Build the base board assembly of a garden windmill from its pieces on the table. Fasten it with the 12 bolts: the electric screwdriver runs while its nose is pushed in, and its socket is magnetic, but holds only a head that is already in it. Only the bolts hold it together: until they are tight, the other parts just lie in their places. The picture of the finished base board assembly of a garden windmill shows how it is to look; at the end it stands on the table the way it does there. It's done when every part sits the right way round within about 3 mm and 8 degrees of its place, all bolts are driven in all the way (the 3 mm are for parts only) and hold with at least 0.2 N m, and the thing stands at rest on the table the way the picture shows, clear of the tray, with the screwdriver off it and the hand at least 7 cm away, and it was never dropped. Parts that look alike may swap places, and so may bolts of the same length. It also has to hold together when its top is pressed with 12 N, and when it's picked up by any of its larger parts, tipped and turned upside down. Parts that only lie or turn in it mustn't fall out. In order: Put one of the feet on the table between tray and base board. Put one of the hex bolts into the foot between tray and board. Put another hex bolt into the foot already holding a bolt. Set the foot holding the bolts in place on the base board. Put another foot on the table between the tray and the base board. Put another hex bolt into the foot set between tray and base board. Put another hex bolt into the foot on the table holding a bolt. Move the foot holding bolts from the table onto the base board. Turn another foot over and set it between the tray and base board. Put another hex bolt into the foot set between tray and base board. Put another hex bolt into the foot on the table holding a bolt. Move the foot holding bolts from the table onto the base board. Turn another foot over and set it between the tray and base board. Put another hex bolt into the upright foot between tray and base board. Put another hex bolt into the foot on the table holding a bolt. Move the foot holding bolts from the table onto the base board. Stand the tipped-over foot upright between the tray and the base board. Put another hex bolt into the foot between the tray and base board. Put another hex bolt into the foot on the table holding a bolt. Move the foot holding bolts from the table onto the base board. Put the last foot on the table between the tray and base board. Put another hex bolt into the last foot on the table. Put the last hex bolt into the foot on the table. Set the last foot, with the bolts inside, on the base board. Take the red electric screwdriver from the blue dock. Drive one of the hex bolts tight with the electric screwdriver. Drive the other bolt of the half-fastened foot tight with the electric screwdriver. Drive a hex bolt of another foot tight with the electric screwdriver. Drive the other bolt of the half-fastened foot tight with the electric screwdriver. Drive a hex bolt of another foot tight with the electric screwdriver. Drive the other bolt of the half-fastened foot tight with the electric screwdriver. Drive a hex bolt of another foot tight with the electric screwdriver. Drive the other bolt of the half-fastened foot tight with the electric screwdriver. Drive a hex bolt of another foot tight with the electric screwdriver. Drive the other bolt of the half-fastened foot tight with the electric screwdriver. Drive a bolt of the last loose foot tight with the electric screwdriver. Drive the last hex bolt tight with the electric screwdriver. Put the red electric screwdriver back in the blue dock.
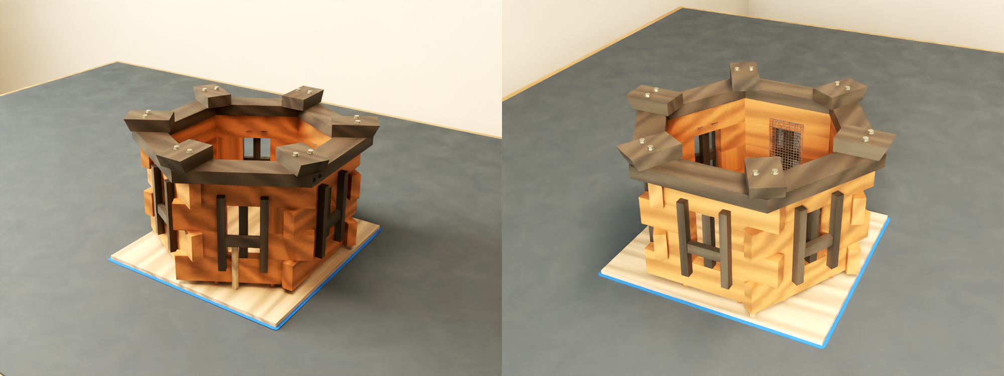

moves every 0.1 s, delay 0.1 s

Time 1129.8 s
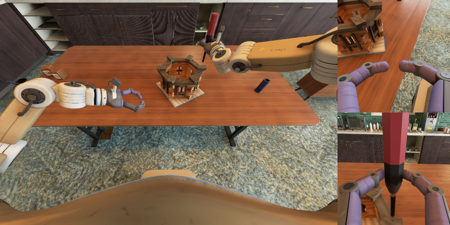C555 R554565410500510600600499500023t500480646i500519646e590527303 L473593333578552535541500409015t500516630i500485630e384576270 E500555

hold
hold
hold
hold
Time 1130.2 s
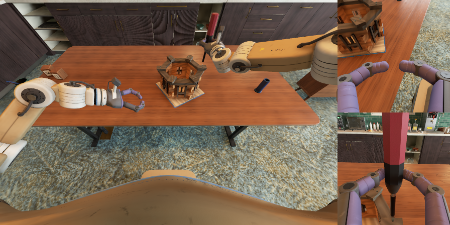C555 R554565410500510600600499500023t500480646i500519646e590527303 L473593333578552535541500409015t500516630i500485630e384576270 E500555

hold
hold
hold
hold
